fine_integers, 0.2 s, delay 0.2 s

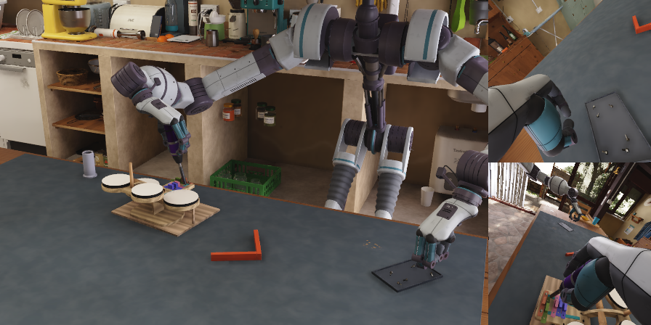R 642 -428 950, -8 18 -98, 28 95 15, 24, tips 23 37 153, 33 80 154, 10 83 153. L 781 362 830, 0 0 -100, -91 42 0, 0, tips 24 -44 134, 27 -72 136, 9 -54 93. Base. Camera 2017 472 1547, -84 -41 -37, -44 90 0
64189,-42801,95026,-4260,-29949,-2470,2448,2252,3667,15268,3334,7996,15401,962,8314,15292,78091,36183,82981,16847,-26505,24,0,2450,-4421,13376,2690,-7221,13565,854,-5429,9251,0,0,0

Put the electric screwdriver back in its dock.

64169,-42800,95032,-4249,-29943,-2464,980,2263,6260,14376,3132,7167,15185,820,6709,14680,78076,36210,83020,16846,-26507,27,0,2442,-4432,13375,2683,-7224,13570,853,-5440,9264,-18,5,3
